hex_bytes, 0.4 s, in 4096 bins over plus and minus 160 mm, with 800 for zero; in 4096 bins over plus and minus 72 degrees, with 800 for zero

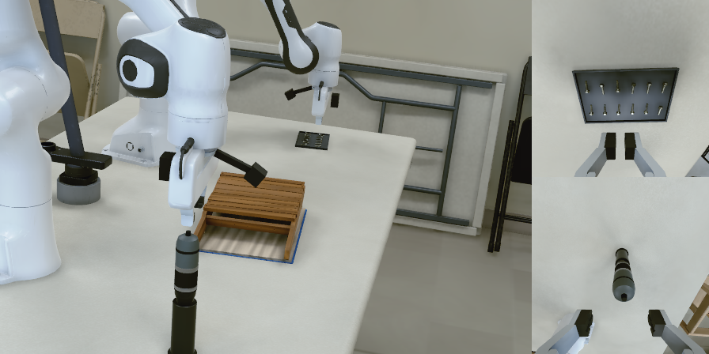R -73 493 1202, 0 100 0, -14 0 -99, 60. L 211 677 2416, 0 100 0, 15 0 99, 9. Camera 751, 3 34 94, 100 -8 0

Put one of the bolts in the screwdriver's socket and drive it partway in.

7BB83EA218008008004098DE7039498008037D9E17
